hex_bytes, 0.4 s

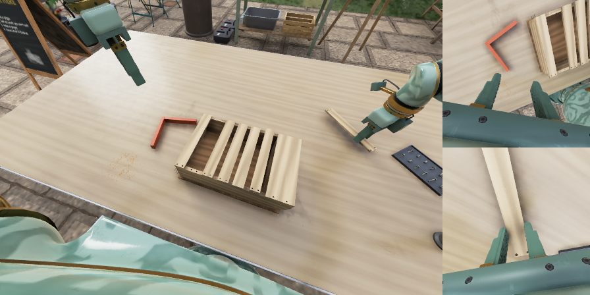R 463 422 317, -1 100 0, 92 1 40, 27. L -196 213 336, 14 99 -5, 60 -12 -79, 50. Base. Head 18 57. Camera 462, 0 84 55, 100 0 0

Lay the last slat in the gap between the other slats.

AEE72C5C39C19C56EED7194891D7E4531A56A058AF800800800800800
